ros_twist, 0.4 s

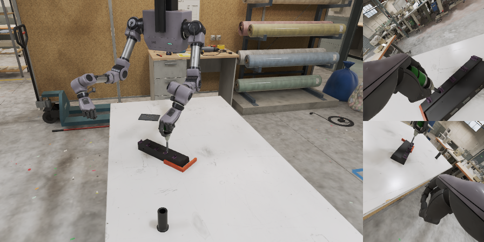R 578 -229 143, 0 0 -100, 50 87 0, 0, tips 15 41 108, 21 49 109, 5 44 70, -11 41 62, -27 38 56. L 594 277 180, -2 -1 -100, -91 42 1, 29, tips 15 -24 124, 22 -68 125, 5 -68 125, -12 -43 56, -28 -40 51. Base. Camera 1635 781 831, -83 -34 -45, -39 92 2

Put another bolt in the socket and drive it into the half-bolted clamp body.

right_twist: {linear: {x: 0.000, y: 0.000, z: 0.000}, angular: {x: 0.00, y: 0.00, z: 0.00}}
right_gripper: {position: 0.000}
right_thumb: {thumb_x: 0.000, thumb_y: 0.000, thumb_z: 0.000}
right_index: {index_x: 0.000, index_y: 0.000, index_z: 0.000}
right_middle: {middle_x: 0.000, middle_y: 0.000, middle_z: 0.000}
right_ring: {ring_x: 0.000, ring_y: 0.000, ring_z: 0.000}
right_little: {little_x: 0.000, little_y: 0.000, little_z: 0.000}
left_twist: {linear: {x: 0.002, y: -0.002, z: -0.006}, angular: {x: 0.00, y: 0.00, z: 0.00}}
left_gripper: {position: 0.014}
left_thumb: {thumb_x: -0.003, thumb_y: 0.008, thumb_z: 0.005}
left_index: {index_x: 0.000, index_y: -0.005, index_z: 0.000}
left_middle: {middle_x: 0.000, middle_y: -0.005, middle_z: 0.002}
left_ring: {ring_x: 0.000, ring_y: 0.000, ring_z: 0.000}
left_little: {little_x: 0.000, little_y: 0.000, little_z: 0.000}
cmd_vel: {linear: {x: 0.000, y: 0.000}, angular: {z: 0.000}}
